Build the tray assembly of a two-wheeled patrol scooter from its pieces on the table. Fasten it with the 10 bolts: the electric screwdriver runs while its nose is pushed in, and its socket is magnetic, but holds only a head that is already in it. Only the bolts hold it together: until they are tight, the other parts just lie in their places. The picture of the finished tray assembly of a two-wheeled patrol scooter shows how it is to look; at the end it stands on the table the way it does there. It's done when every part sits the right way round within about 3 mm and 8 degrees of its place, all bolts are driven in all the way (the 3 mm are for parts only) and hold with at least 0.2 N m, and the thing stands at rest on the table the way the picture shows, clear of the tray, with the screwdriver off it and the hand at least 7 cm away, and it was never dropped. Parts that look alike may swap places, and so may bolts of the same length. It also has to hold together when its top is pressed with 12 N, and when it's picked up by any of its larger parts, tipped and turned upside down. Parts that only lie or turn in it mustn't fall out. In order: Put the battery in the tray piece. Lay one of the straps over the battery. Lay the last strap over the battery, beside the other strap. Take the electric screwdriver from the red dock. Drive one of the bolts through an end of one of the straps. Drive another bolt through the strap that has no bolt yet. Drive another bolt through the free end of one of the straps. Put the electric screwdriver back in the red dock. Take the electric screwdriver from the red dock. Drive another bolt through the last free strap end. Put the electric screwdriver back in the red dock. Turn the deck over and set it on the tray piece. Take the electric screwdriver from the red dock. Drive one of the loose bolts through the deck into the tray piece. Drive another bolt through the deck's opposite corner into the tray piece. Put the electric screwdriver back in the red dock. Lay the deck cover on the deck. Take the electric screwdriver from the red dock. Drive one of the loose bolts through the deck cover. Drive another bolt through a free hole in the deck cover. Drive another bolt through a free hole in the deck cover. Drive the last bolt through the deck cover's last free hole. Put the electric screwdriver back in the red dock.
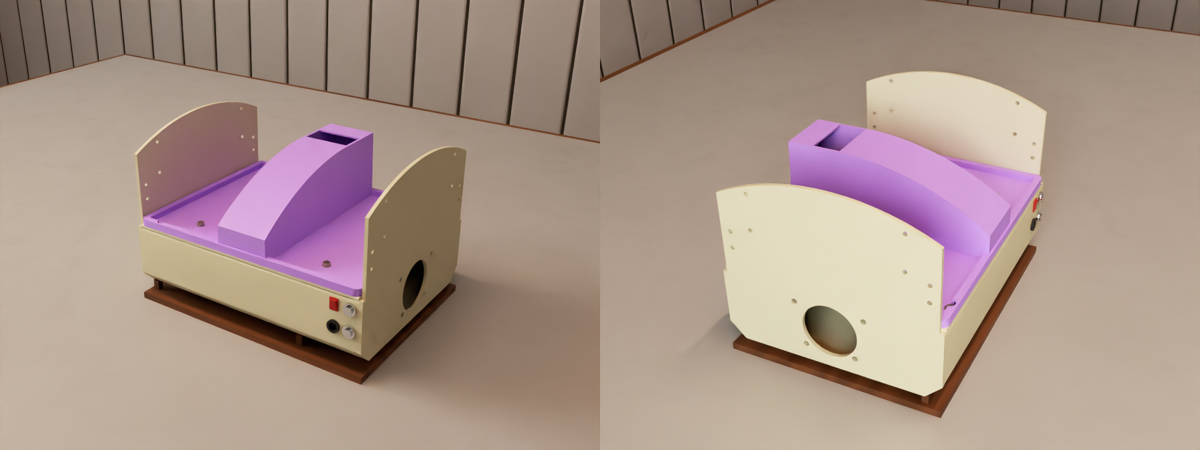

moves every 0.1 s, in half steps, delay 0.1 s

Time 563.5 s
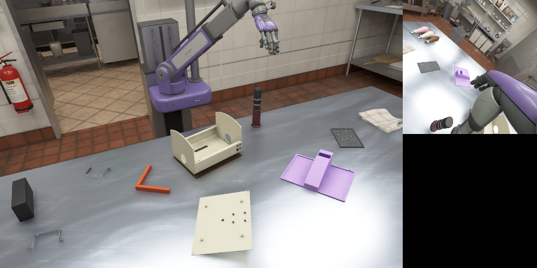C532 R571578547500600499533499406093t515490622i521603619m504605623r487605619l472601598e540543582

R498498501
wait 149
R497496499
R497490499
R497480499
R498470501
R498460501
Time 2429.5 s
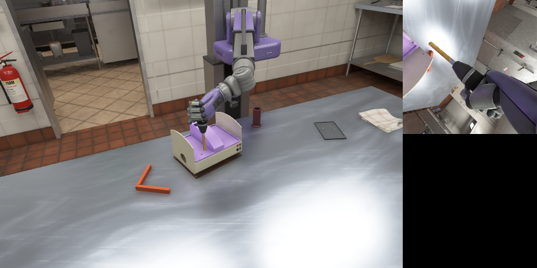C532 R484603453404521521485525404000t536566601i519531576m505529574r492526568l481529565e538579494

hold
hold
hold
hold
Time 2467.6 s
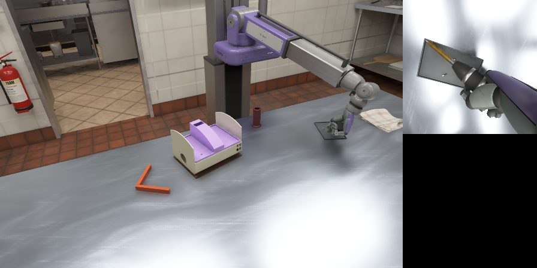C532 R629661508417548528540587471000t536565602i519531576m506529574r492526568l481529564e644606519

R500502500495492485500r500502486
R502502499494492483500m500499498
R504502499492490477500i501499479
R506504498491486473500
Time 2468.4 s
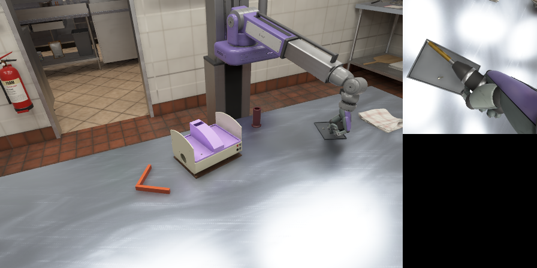C532 R631664506432572510567568471000t536565602i519531576m505529574r492526568l481529564e632602526

R509504497489486468500
R509502497489486468500r499502486
R510502499489486468500
R510502499489484468500m501500498
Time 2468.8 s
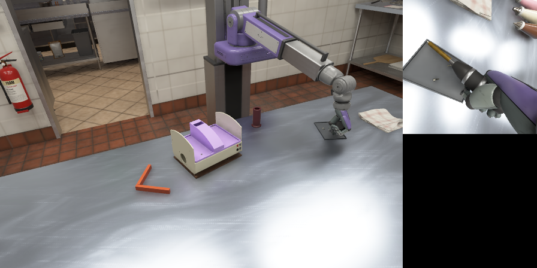C532 R634666505448585498582550474000t536565602i519531576m505529574r492526568l481529564e623602530

R510502499489486468500
R510502499489486468500
R512500498489484468500
R512498498489484468500
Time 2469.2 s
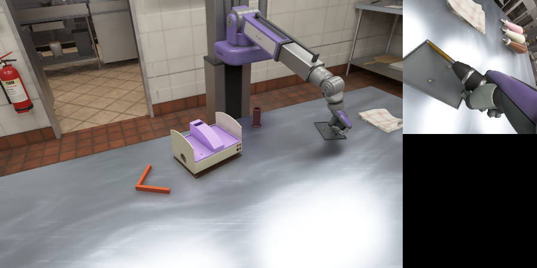C532 R637667503467594488593530480000t536565601i519531576m506529574r492526568l481529564e615604532

R512498498489486468500
R510498499489486468500
R510498499489486468500t498507496
R513496500490486470500
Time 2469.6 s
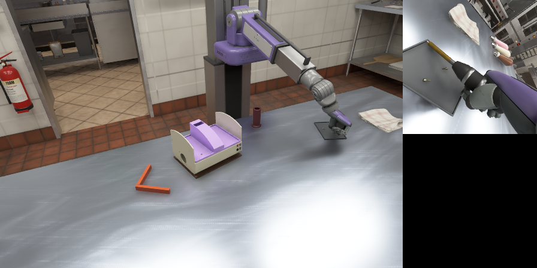C532 R640667502489597478599509489000t536565601i519531576m506529574r492526568l481529564e607608534

R508498499494490477500
hold
hold
Rm500501498
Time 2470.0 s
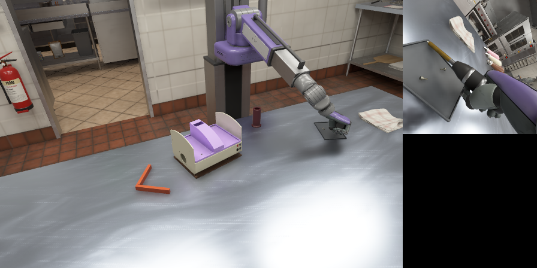C532 R642668501502597474600497495000t537565602i519531576m506529574r492526568l481529564e604611533

hold
Ri500500479
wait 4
Rm500500497
R498496501
R497494497
R495492491t497507496
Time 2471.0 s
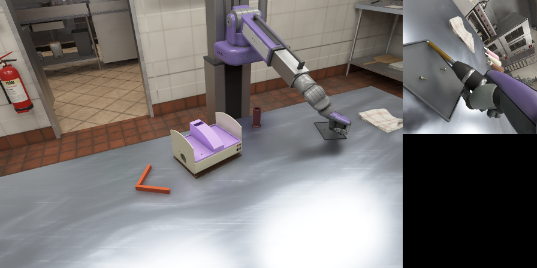C532 R642668501502597474600496495000t537565602i519531575m506529574r492526568l481529564e604611533

R494492487
R494494487
Rm500499498
R497496499501500502500
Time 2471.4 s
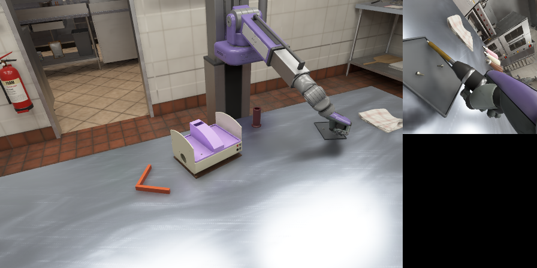C532 R641667499502597474600496495000t536565602i519531576m506529574r492526568l481529564e603610531

Rl504502498
Ri501500479
Rr500502486
hold
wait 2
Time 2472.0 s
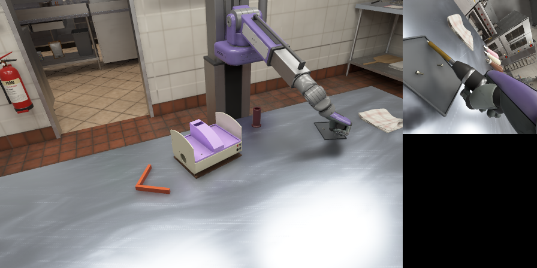C532 R641667499501597474600497495000t536565602i519531575m506529574r492526568l481529564e604610531

hold
hold
Rt498508495l504501497
Rm500500497
hold
hold
Rr499502486
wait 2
Rl504501498
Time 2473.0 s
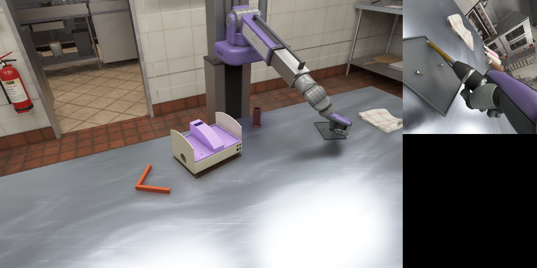C532 R641667499501597474600497495000t536566602i519531575m505529574r492526568l481529565e604610531

hold
hold
Rm500501498
hold
hold
Rm500500498
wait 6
Rt497507496
Rm500499498
hold
hold
hold
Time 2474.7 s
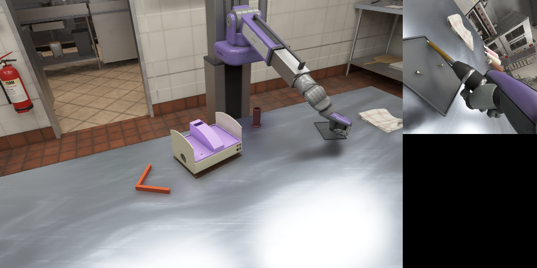C532 R641667499501597474600497495000t536565602i519531576m505529574r492526568l481529565e604610531

hold
Rr499502487
hold
Rt498507496
Ri500500479
hold
hold
Rm500500497
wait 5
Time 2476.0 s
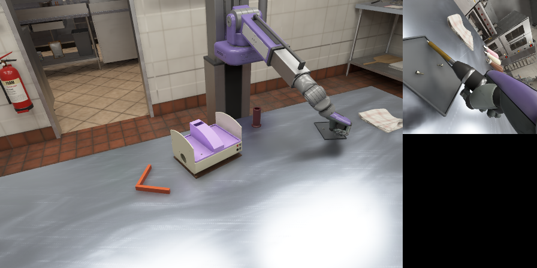C532 R641667499501597474600497495000t536565602i519531575m505529574r492526568l481529565e604610531

Rl504500497
hold
hold
hold
hold
Ri501500479m501501498l504501498
hold
hold
Rm500500498l504502498
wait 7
Rm499500498
hold
Rt497507496
R499494503
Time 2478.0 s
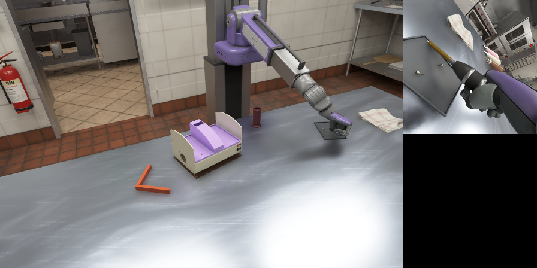C532 R641667499501597474600497495000t536565602i519531576m505529574r492526568l481529565e604610531

R499492503
R498488501m501499498
R496482501l504501497
R494478500
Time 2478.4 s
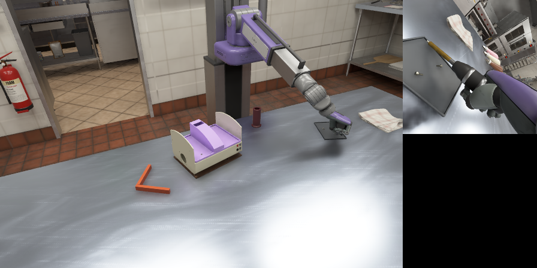C532 R641665499501597474600497495000t536565602i519531576m506529574r492526568l481529565e604609531

R487478500501504502500
R481478500501506504500m500500497
R477480500501506504500
R474482498499506504500
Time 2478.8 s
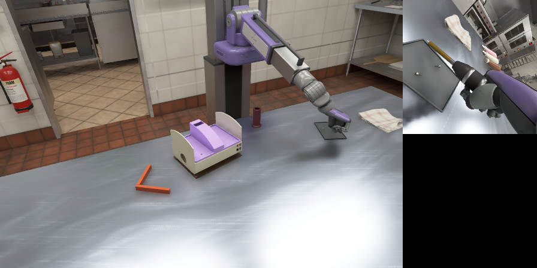C532 R637662498499597474600499491000t536565602i519531575m506529574r492526568l481529564e602605532

R473484496499508504500
R474482498499508504500
R472484497500508506500r500502486
R465482497500510506500
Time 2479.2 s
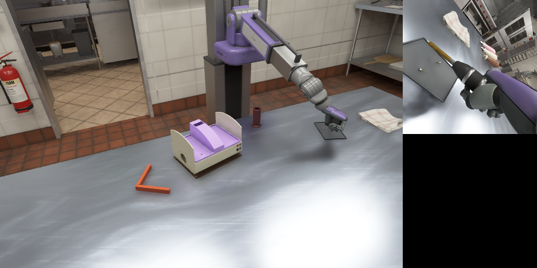C532 R633660498495596474599502487000t536565602i519531575m506529574r492526568l481529564e600603533

R453480497501514508500t498507496i500500479
R439474495500518513500
R422466493499524517500
R406460492499528522500
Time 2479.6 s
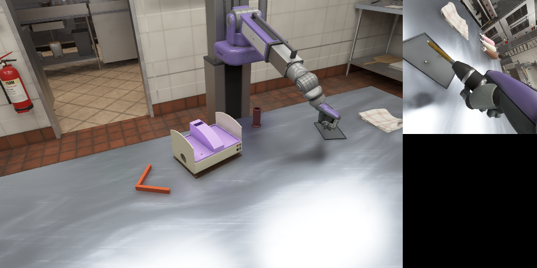C532 R620655496483595475596510474000t537565602i519531575m506529574r492526568l481529564e594597535

R398458492497530522500
R396454493498532524500
R395452496498534524500
R396448497498536526500
